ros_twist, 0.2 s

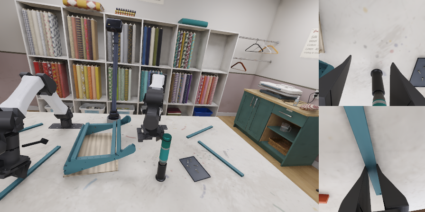R 480 -298 18, 20 -6 -98, 25 97 -1, 18. L 388 222 124, -1 1 -100, -5 100 1, 75. Camera 990 135 556, -91 18 -37, 15 98 11

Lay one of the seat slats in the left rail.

right_twist: {linear: {x: 0.000, y: 0.000, z: 0.000}, angular: {x: 0.00, y: 0.00, z: 0.00}}
right_gripper: {position: 0.008}
left_twist: {linear: {x: 0.000, y: 0.000, z: 0.000}, angular: {x: 0.00, y: 0.00, z: 0.00}}
left_gripper: {position: 0.057}
